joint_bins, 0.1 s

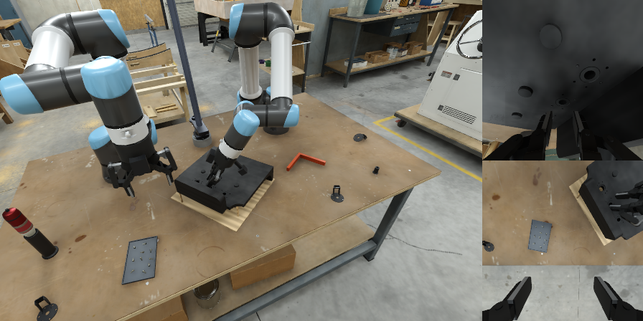R joints 2 5 90 95 90 2, 583 -267 309, 0 0 -100, 0 100 0, 85. L joints 29 20 108 131 59 93, 429 -82 122, -22 -46 -86, 90 -45 1, 31. Camera 1076 -218 724, -72 29 -63, 41 91 -5

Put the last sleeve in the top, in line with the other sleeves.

128 128 128 128 128 128 254 128 126 127 124 128 128 93
